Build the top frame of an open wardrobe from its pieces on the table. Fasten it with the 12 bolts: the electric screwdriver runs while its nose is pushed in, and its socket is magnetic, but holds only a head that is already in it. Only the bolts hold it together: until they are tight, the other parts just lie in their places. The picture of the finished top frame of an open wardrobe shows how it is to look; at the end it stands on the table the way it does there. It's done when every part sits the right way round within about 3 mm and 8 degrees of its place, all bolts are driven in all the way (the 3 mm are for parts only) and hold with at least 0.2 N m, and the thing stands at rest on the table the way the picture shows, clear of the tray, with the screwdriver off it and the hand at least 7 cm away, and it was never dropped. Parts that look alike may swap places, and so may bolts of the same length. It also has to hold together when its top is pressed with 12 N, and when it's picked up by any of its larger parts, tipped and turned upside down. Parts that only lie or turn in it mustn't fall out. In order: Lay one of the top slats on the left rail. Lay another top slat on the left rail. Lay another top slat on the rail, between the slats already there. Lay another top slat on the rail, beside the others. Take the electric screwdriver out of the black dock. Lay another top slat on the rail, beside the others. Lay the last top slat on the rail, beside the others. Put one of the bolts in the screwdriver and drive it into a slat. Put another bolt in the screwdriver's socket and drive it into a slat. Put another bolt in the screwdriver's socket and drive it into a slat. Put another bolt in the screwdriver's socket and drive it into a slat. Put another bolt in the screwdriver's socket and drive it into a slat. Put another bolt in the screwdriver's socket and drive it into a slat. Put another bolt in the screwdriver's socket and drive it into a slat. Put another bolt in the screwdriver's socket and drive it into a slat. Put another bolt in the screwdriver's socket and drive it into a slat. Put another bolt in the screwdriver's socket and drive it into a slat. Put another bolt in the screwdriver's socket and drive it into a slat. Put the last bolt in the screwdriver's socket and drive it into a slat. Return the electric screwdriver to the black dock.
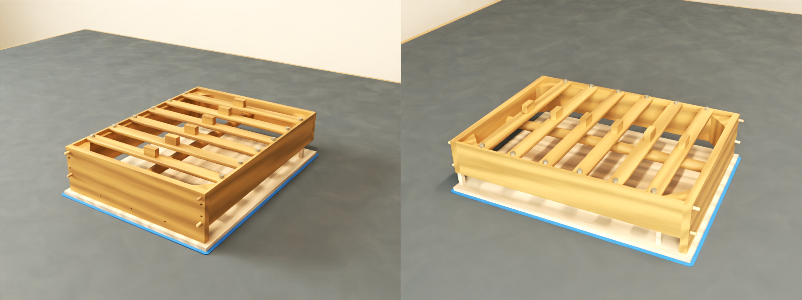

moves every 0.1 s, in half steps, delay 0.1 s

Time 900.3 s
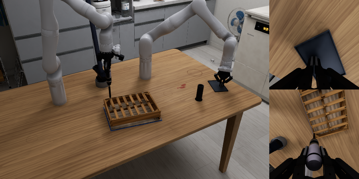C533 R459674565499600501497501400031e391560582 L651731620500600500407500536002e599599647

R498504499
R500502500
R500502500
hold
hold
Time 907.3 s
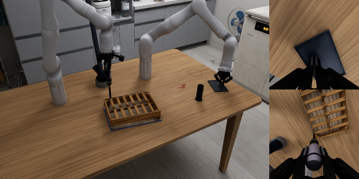C533 R458675565500600501497501400031e391560582 L650731621500600500407500536002e598597648

R495514502 L493448496499498502500
R495514502 L484450491499494502500
L476452489498490503500
L468458484500488504500
L463464484499484506500
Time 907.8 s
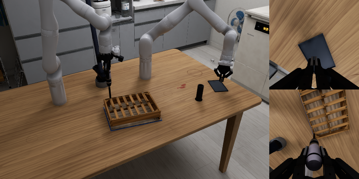C533 R458676565501600501497501400031e390560582 L646718619498600499405499531002e591590648

R496512500 L459468479498480508500
L458474481498476508500
L454478479499472511500
L453480481499470511500
L450484479499466513500
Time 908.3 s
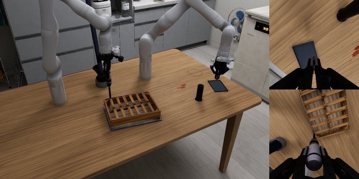C533 R458676565501600501497501400031e390560582 L635710613492600497401492510002e585584646

L450486479498462515500
R497512501 L450488479499458518500
L450488479501454519500
L448488478504450521500
R495512502 L448490478506448522500
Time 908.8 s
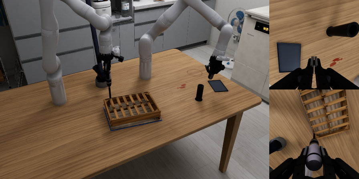C533 R458677565500600501497501400031e391560582 L622707608479597491407478472002e581582644

L449490476507448524500
L449490476509448525500
L450492479510448526500
L450492479513448526500
R496512500 L450490479515450527500
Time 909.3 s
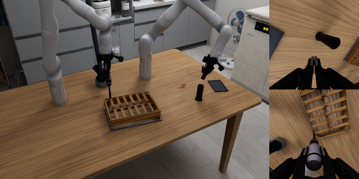C533 R458677565501600501497501400031e390560582 L608704602464592486438465430002e580582640

L448488478517450528500
L450490479517452528500
L450490479517454528500
L450490479518458529500
L448488478519460527500
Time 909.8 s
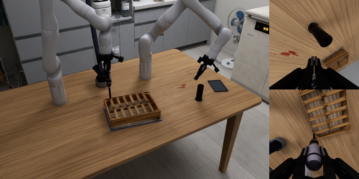C533 R458677565501600501497501400031e391560582 L595701596450584480484468407002e580583636

L450488479519464524500
L450488479518468521500
R497512501 L450490479516472520500
L449490476514476519500
L451490477514480517500
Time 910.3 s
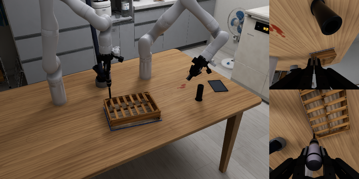C533 R458677565501600501497501400031e391560582 L581698591439576476519484403002e577583632

R495512502 L450494479513482514500
L449498481509484512500
L450500479509488509500
L452502480507490508500
L455506482504494505500
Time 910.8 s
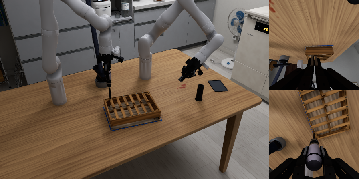C533 R458677565501600501497501400031e391560582 L568697585434571475534497406002e573581628

L467508486503496504500
L476508489
L485508494
L489508496
L495506497
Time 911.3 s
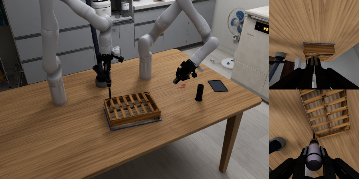C533 R458677565501600501497501400031e391560582 L561699582433570474536500407002e572581626

hold
hold
hold
hold
hold
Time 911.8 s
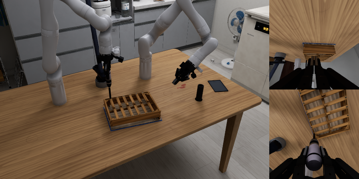C533 R458677565501600501497501400031e391560582 L560700582433570474536500407002e572581626

hold
hold
hold
hold
hold
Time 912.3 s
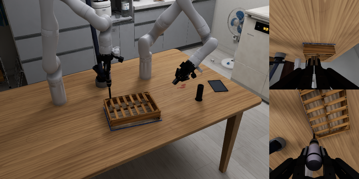C533 R458677565501600501497501400031e391560582 L560700582433570474536500407002e572581626

hold
hold
hold
hold
hold
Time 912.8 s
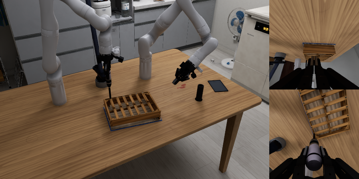C533 R458677565501600501497501400031e391560582 L560700582433570474536500407002e572581626

hold
hold
hold
hold
hold
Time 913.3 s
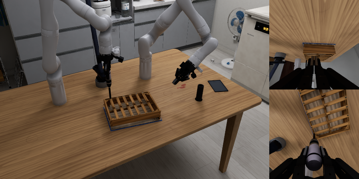C533 R458677565501600501497501400031e391560582 L560700582433570474536500407002e572581626

hold
hold
hold
hold
hold
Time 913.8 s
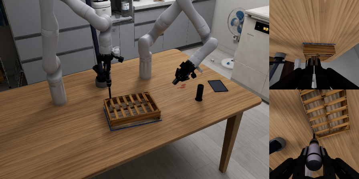C533 R458677565501600501497501400031e391560582 L560700582433570474536500407002e572581626

hold
hold
hold
hold
hold
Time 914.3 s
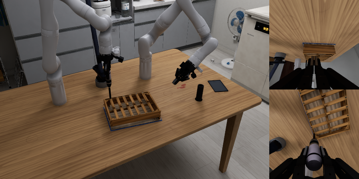C533 R458677565501600501497501400031e391560582 L560700582433570474536500407002e572581626

hold
R496504500
R496490500
R502472501
R516456504
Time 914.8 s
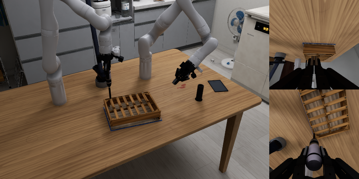C533 R458676565501600501497501400031e390560582 L560700582433570474536500407002e572581626

R543444505500500500500
R565448506502500497500
R577458506503500490500e535508508
R579466505505500487500
R577474506508500482500
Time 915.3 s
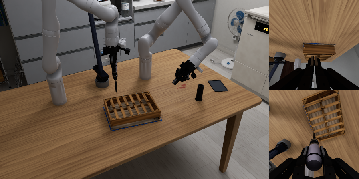C533 R472664566504600503497503400031e397562583 L560700582434570474536500407002e572581626

R574478502508500477500
R569480499509500475500
R565482498511500472500
R565486498512500470500
R565488498510500469500
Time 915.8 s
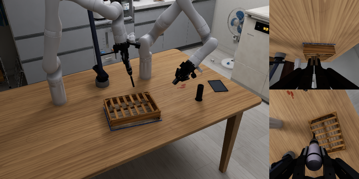C533 R490659567524596511499512401031e399562581 L560700582434570474536500407002e572581626

R567488498509500471500
R569488499510500474500
R574488502509500475500
R579490505507500479500
R581490506506502485500
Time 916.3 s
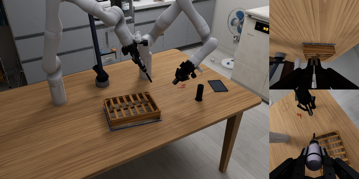C533 R509657567545587519503520402031e404564577 L560700582434570474536500407002e572581626

R581492506504502489500
R574494507503500490500e546518500
R555498508
R536504506
R520506504
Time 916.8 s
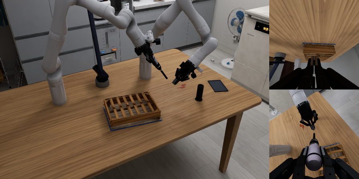C533 R527656569551583522504523403031e416568577 L560700582434570474536500407002e572581626

R509506500
R502502501
hold
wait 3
R500498500501500498500
hold
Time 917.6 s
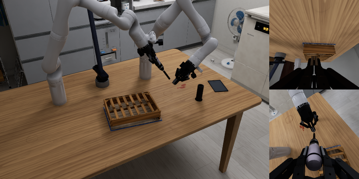C533 R529657569552583521504523403031e417569577 L560700582433570474536500407002e572581626

hold
hold
hold
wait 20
R502504501
R508512502
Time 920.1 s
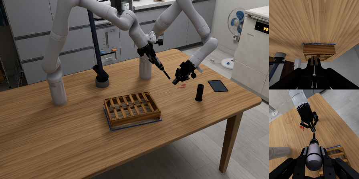C533 R529657569552583522504523403031e416569577 L560700582433570474536500407002e572581626

R515522506
R518526508
R517524507
R511516504
R505508503 L500498500
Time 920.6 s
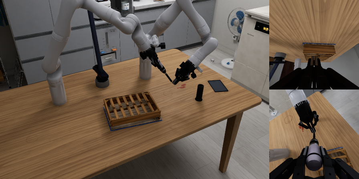C533 R533663571552583522504523403031e421571576 L560700582434570474536500407002e572581626

R503506502
R503506502
R503504502
R503502502501504498500
R502504501506510501500
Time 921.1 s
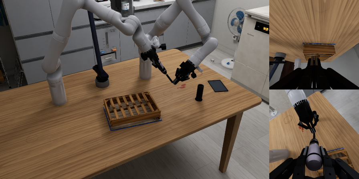C533 R534665571552582522503524403031e422572576 L560700582434570474536500407002e572581626

R500504500511518504500
R502502501517526507500
R501502503518530508500
R501502503518532508500
R501502503520532509500
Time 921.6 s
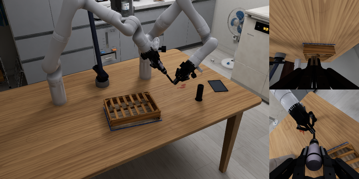C533 R534665572553582522479537409031e422572578 L560700582434570474536500407002e572581626

R502502501520532509500
R502502501520532509500
R501502503520532509500
R501502503520532509500
R501502503521532507500
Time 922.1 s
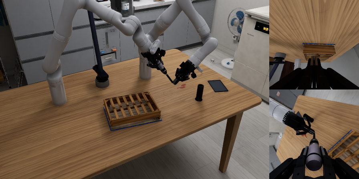C533 R534665572552582522451550428031e423572580 L560700582434570474536500407002e572581626

R501502503521532507500e506502517
R501502503520532509500
R501500503520532509500
R502500501520532509500
R502502501521532507500 L500500500500498500500
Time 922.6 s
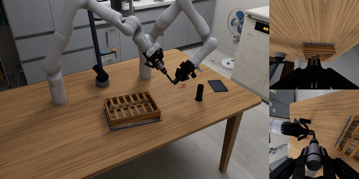C533 R534665572553582521430556457031e424573583 L560700582434570474536500407002e572581626

R502502501521532507500
R502502501515524506500
R502500501507512504500
hold
hold
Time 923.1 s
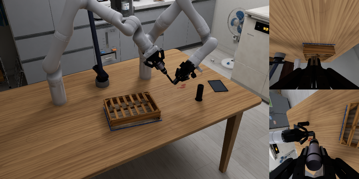C533 R535665572553582521421557476031e425573585 L560700582434570474537500407002e572581626

hold
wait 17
L498498499500500500514
L498498499500500500508
L500500500
hold
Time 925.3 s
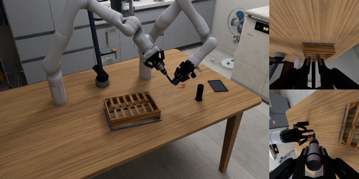C533 R535666572552583521421556476031e425573585 L560700582434570474537500407018e571581626

hold
hold
R497494498 L503498502
R490486494 L510490503
R477478485 L517482507
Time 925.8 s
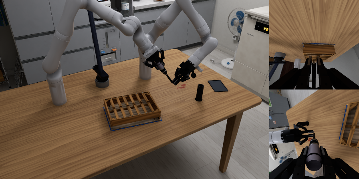C533 R534664572553582521421557476031e424573585 L561699582434570474537500407014e572581627

R457480469497498501500 L518480508
R441486454495492502500 L517484510502500497500
R431492443491486504500 L516486509502500492500
R427494441487482507500 L516484509504500489500
R429494442482476508500 L516486509506500485500
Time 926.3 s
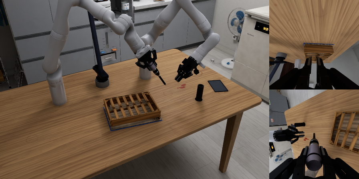C533 R519661560549585520422553465031e415568580 L565695585438574475537500407014e568577629

R436496442476468510500 L516486509507502483500
R441494442473460512500 L514486512509502480500
R443494446472454517500 L515486510510500474500
R446496445472450517500e515506490 L516486513512500470500
R449500444474450518500 L516486513513500468500
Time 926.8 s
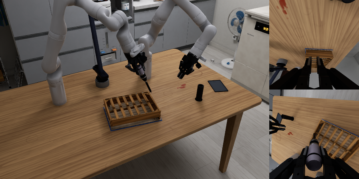C533 R502660545532594514438532428031e413567576 L569691587454587482536500407014e555570632

R449502444475448520500 L516486513514500467500
R448500446479448521500 L516486513514500467500
R448504446481450522500 L516486513513500468500
R446508445485452519500 L515486515512500470500
R443510446488458518500 L513486514511502472500
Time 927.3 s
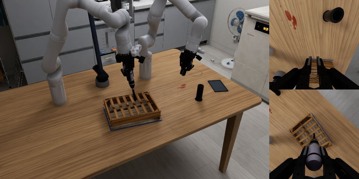C533 R488661531510599505475508404031e417570572 L574687591480598492537500407014e539564637

R438514443491466516500 L515486515510500474500
R441522446493474512500 L512488516509500480500
R447528452495480509500 L513486514507500483500
R459532466497488505500 L513486514505500487500
R475530479 L513486514505500491500
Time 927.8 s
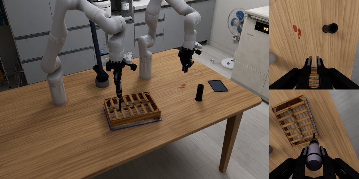C533 R474667517500600501496501400031e416570567 L577684595498600499537499407014e531561642

R489526491499498502500 L511486513
R497520498e510504503 L510488510
R500514500 L509492509
R500508500 L507494508
R500502500
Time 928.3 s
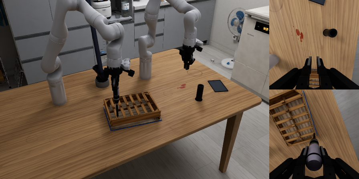C533 R472672516499600501497501400031e418570567 L579681598500600500537500407014e530561644

hold
hold
hold
hold
hold
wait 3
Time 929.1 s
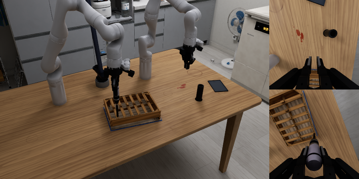C533 R472673516499600501497501400031e418570567 L580681598500600500537500407014e530561644

hold
hold
hold
hold
hold
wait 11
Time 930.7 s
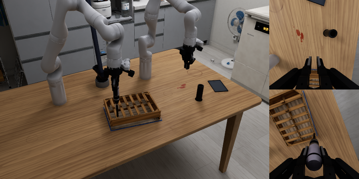C533 R472673516499600501497501400031e418570567 L580681598500600500537500407014e530561644

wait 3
R500500500
R501500503
R501502503
R499502502
R500502500
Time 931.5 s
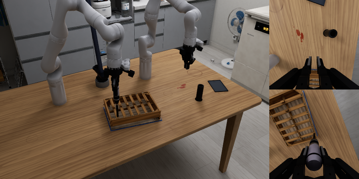C533 R473673516499600500497500400031e418570567 L580681598500600500537500407014e530561644

R500502500
R500502500
hold
hold
hold
